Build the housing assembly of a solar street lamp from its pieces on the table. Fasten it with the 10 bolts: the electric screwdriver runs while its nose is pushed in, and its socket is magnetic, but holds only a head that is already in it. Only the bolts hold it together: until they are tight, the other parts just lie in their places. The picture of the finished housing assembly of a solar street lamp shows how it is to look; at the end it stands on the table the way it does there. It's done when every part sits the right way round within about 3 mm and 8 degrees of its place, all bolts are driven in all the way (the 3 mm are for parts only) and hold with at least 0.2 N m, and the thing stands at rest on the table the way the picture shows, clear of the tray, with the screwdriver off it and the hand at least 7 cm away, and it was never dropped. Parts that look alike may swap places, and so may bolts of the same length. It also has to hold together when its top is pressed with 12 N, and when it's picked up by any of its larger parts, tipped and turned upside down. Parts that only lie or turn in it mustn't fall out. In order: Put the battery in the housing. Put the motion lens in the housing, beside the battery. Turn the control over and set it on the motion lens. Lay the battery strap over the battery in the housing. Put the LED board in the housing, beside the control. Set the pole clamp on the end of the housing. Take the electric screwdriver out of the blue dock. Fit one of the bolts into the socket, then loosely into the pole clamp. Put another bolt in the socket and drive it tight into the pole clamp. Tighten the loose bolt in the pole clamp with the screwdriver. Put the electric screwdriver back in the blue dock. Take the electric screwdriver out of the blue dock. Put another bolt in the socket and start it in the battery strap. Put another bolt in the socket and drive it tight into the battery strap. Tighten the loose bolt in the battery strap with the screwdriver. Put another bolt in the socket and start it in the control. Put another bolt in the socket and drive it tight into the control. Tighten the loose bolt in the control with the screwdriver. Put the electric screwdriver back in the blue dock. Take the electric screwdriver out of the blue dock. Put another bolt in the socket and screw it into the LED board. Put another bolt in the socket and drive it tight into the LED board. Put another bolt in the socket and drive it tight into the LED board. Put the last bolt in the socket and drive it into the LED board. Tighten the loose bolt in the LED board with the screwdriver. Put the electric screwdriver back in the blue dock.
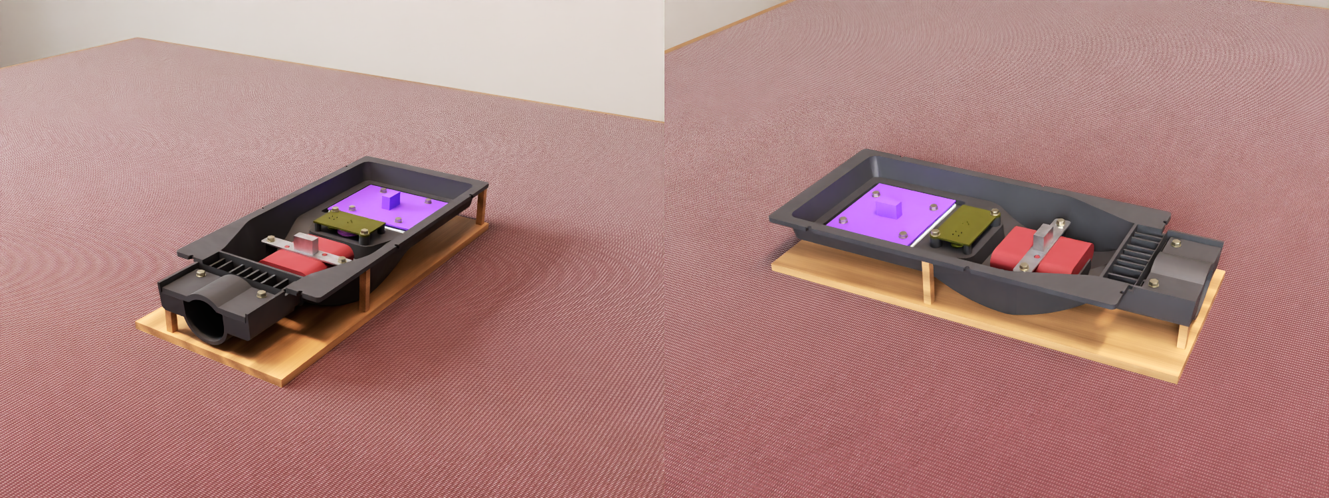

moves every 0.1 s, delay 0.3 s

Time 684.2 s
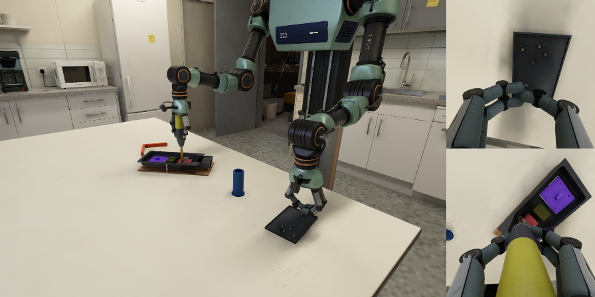C520 R455574491492600500436495577028t500477646i512523646m488522646e520522542 L556603401509599505425504566000t500504629i512496630m488498630e610526450

R501498501
hold
hold
hold
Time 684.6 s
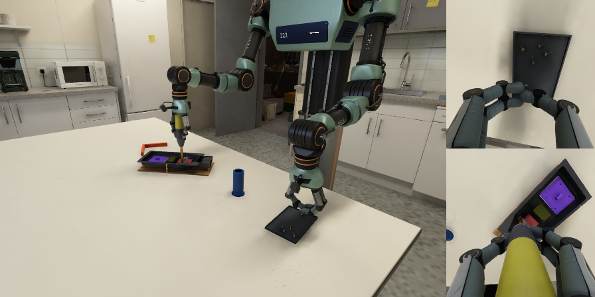C520 R455574491492600500436495577028t500477646i512523646m488522646e520522542 L556603401509599505425504566000t500504629i512496630m488498630e610526450

hold
hold
hold
hold
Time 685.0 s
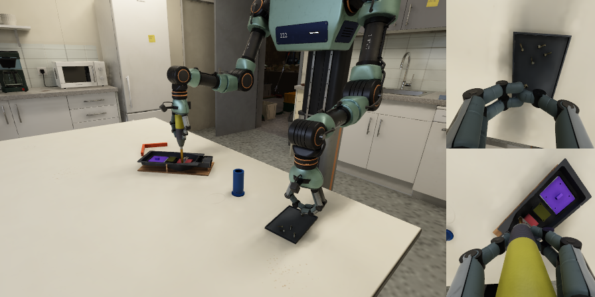C520 R455574491492600500436495577028t500477646i512523646m488522646e520522542 L556603401509599505425504566000t500504629i512496630m488498630e610526450

hold
hold
hold
hold
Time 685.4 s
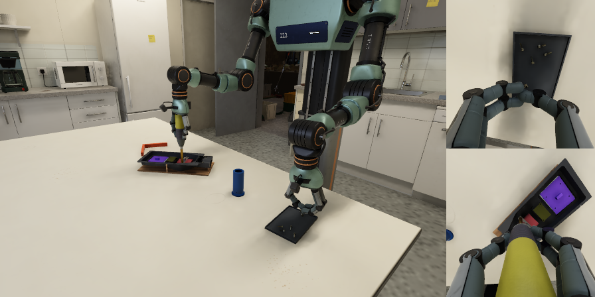C520 R455574491492600500436495577028t500477646i512523646m488522646e520522542 L556603401509599505425504566000t500504629i512496630m488498630e610526450

hold
hold
hold
R501499501
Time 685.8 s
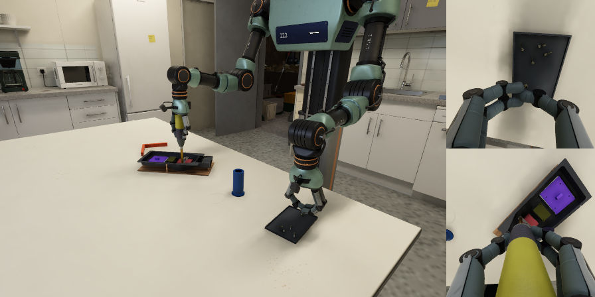C520 R455574491492600500436495577028t500477646i512523646m488522646e520522542 L556603401509599505425504566000t500504629i512496630m488498630e610526450

R501502501
R501503501
R501504501
hold
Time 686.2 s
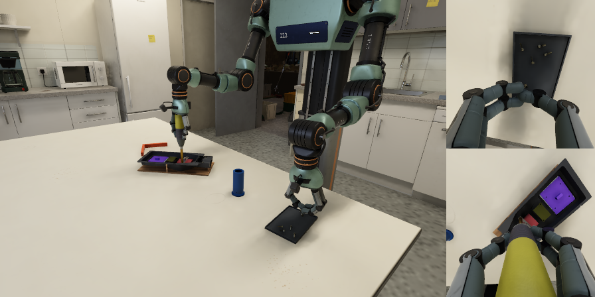C520 R455574491492600500436495577028t500477646i512523646m488522646e520522542 L556603401509599505425504566000t500504629i512496630m488498630e610526450

R501503501
R501503501
R501503501
hold
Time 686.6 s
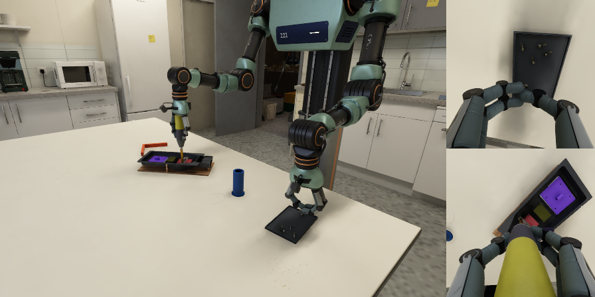C520 R455575491492600500436495577028t500477646i512523646m488521646e520522542 L556603401509599505425504566000t500504629i512496630m488498630e610526450

hold
hold
R501503501
hold
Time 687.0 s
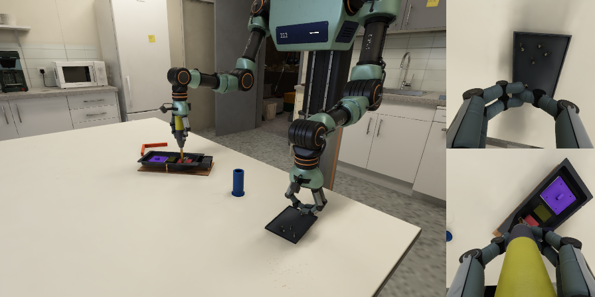C520 R455576491492600500436495577028t500477646i512523646m488521646e520522542 L556603401509599505425504566000t500504629i512496630m488498630e610526450

hold
hold
R501503501
hold
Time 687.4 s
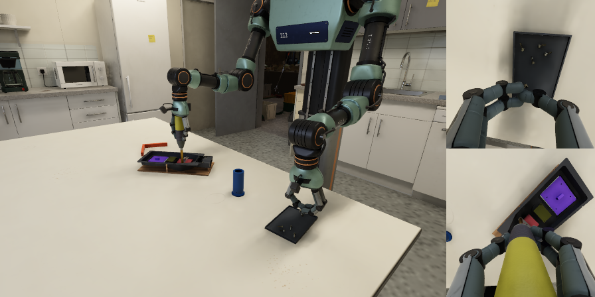C520 R455576491492600500436495577028t500477646i512523646m488521646e520522542 L556603401509599505425504566000t500504629i512496630m488498630e610526450

hold
hold
R502503502
hold
